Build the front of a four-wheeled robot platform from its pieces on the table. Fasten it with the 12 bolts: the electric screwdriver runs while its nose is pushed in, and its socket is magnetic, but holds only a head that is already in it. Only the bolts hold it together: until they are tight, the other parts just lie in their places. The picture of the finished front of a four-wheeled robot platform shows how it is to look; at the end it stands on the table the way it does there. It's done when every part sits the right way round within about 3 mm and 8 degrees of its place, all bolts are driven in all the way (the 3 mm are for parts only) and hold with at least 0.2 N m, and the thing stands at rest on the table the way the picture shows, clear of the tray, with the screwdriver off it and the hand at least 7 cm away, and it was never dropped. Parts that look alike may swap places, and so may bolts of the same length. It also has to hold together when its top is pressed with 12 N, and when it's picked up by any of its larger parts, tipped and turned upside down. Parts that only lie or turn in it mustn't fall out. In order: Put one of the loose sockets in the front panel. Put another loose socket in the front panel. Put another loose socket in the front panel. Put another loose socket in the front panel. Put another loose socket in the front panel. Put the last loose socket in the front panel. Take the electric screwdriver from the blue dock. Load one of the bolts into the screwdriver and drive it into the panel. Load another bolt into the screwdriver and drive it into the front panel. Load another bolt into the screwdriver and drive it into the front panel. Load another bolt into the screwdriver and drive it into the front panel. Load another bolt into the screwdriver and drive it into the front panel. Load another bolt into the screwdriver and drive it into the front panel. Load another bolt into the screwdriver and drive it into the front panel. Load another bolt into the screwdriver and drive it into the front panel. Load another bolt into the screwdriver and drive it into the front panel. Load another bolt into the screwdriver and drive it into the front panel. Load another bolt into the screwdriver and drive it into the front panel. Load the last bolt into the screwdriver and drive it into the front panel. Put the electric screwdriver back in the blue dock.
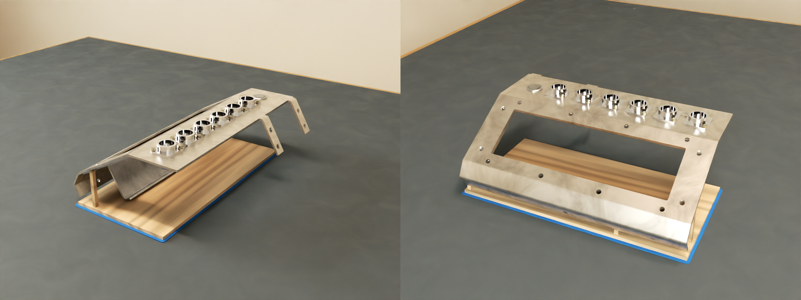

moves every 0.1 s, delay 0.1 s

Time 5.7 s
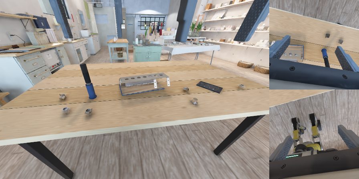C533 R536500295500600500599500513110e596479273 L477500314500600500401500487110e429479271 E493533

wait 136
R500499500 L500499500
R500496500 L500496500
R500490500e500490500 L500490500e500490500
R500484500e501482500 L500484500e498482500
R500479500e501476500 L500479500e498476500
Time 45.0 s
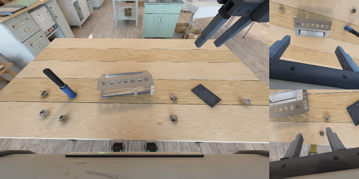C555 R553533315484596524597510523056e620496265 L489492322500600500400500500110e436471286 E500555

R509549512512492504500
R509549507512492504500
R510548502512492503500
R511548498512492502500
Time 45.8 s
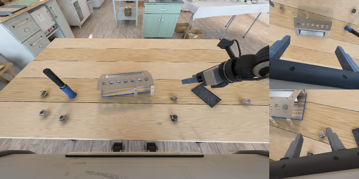C555 R561575317468581549588506548056e632523243 L489492322500600500400500499110e436471286 E500555

R511546495509495501500
R510545494508496501500
R508539495506497501500
R505533496504498500500
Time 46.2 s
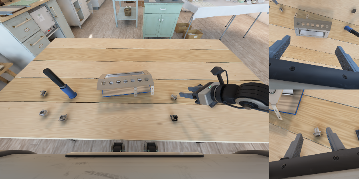C555 R566595315462574556584501554056e632526236 L489492322500600500400500499110e436471286 E500555

R502526497
R500520498
R500511500500500500500
hold
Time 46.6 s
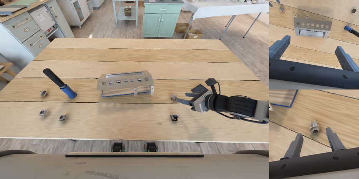C555 R567605314462572558583500555056e632526240 L489492322500600500400500499110e436471286 E500555

R500501500
hold
R500500500
hold
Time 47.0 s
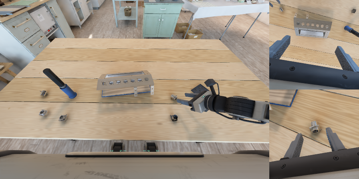C555 R567606314462572558583500555056e632527241 L489492322500600500400500499110e436471286 E500555

hold
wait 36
R500500500500500500482
R500504501
R499510503500499500500
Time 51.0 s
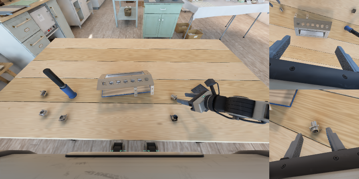C555 R567606314462572558583500555038e632527241 L489492322500600500400500499110e436471286 E500555

R498514504e499506510
R498513503500499500500 Le500499499
R498512502500499500500e499512503
R499514502500499500500 Le499497500
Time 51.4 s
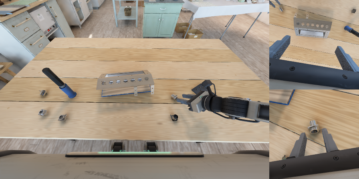C555 R566609315461572557582500557038e631528244 L489491322500600500400500500110e436470286 E500555

R499514504500499500500
R498513504
R497511504
R497507505
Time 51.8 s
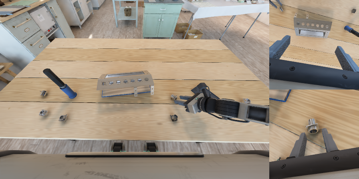C555 R565616316460572557582500558038e631534246 L489492322500600500400500499110e436470286 E500555

R497506504
hold
R500500501
hold
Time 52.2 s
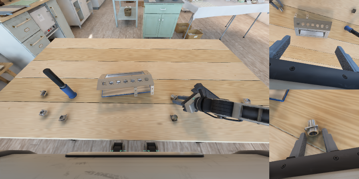C555 R564618318460572557582500557038e630537248 L489492322500600500400500499110e436470286 E500555

hold
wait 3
R500500500500499500462
hold
hold
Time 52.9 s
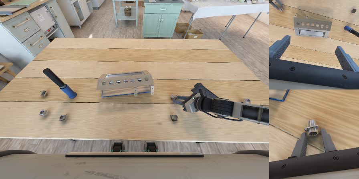C555 R564618318460572556581500558024e630537248 L489492322500600500400500499110e436470286 E500555

hold
R500499500
R501492500
R501483501
R500480501
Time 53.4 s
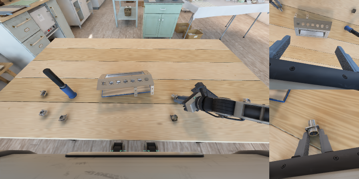C555 R564616318460572556581500558024e630536247 L489492322500600500400500499110e436470286 E500555

R499482501500500501500
R500490500
hold
hold
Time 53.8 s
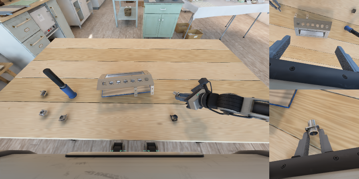C555 R564610318459572556581500558024e631532245 L489492322500600500400500499110e436470286 E500555

hold
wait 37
R500495500
R499485501
R497475502498501500500
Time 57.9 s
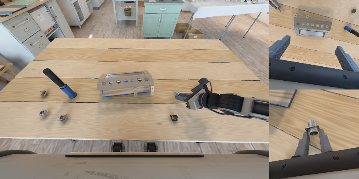C555 R564609318459572556581500558024e631532245 L489492322500600500400500499110e436470286 E500555

R492468503492501500500
R488464503486501499500
R484460501481502499500
R481458501477503499500
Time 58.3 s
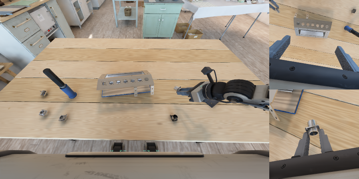C555 R561595319462580546583508556024e631529247 L489492322500600500400500499110e436470286 E500555

R477459502473504498500
R472464505471504497500
R467472508470505495500
R462482511470506493500
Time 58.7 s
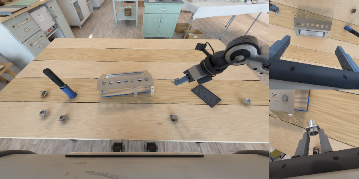C555 R550578321467593513586525544024e622531271 L489492322500600500400500499110e436470286 E500555

R457491513471506491500
R455496514472506490500
R455498514474505490500
R455500515477505490500
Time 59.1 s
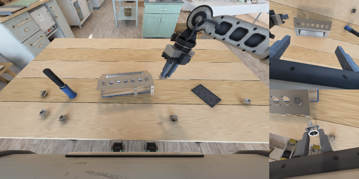C555 R535575325478595478592528527024e604531293 L489492322500600500400500499110e436470286 E500555

R456502515480504490500
R459505513483503491500e430494523
R465510511487502492500e437493514 Le500500500
R475514509492502495500
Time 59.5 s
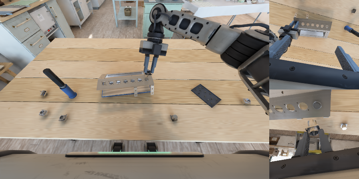C555 R516576331489586450597521514024e573531307 L489492322500600500400500500110e436470286 E500555

R486516506
R495514503
R499508502
hold
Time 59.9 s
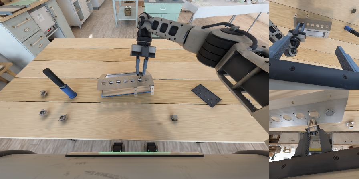C555 R509581334492582444598517511024e559531309 L489492322500600500400500499110e436470286 E500555

R500500500500500499500
hold
hold
hold
